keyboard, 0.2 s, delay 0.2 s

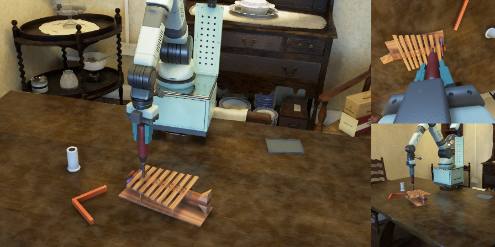R -111 841 1304, 0 100 -1, -90 0 44, 32. Camera 1072, 2 51 86, 100 -4 0

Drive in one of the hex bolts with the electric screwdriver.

> a1 f1 x32
